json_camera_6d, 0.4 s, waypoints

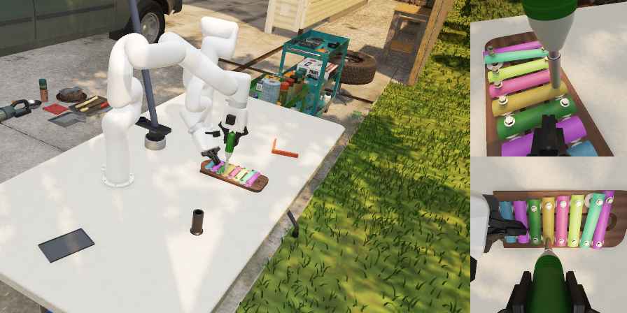R -16 -73 1797, -16 90 41, 90 31 -32, 35. L -86 14 1900, 50 84 -20, -71 27 -66, 0. Camera 1010, 12 -86 -49
{"right": {"position": [-0.016, -0.073, 1.797], "rotation": [0.415, -0.318, 0.853, 0.895, 0.311, -0.320], "gripper": 0.035}, "left": {"position": [-0.086, 0.014, 1.900], "rotation": [0.499, -0.469, -0.729, -0.706, 0.268, -0.656], "gripper": 0.000}}

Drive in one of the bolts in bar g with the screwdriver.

{"right": {"position": [-0.021, -0.069, 1.787], "rotation": [0.424, -0.379, 0.822, 0.895, 0.310, -0.319], "gripper": 0.026}, "left": {"position": [-0.086, 0.017, 1.905], "rotation": [0.502, -0.459, -0.733, -0.705, 0.274, -0.654], "gripper": 0.001}}
